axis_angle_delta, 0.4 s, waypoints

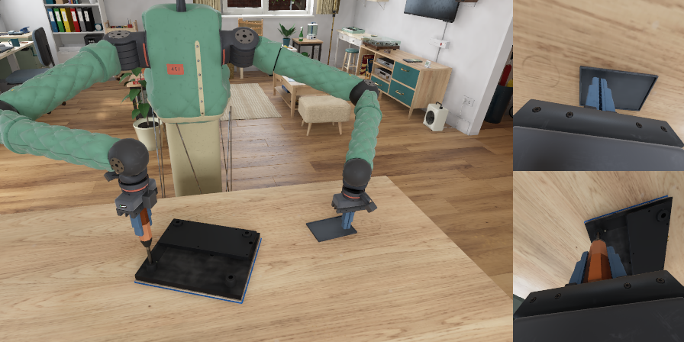R 814 -141 185, -1 -1 -100, -90 44 0, 31. L 735 491 32, -1 0 -100, 3 -100 0, 2. Base. Camera 1530 20 758, -84 17 -51, 19 98 1

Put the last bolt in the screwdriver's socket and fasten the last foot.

right position: -0.6 4.2 4.2; rotation: -0.38 -0.92 -0.07 0.1; gripper: 0.0
left position: 0.2 -3.2 2.3; rotation: -0.42 0.75 0.52 12.3; gripper: 0.0
base: 0.0 0.0 0.0
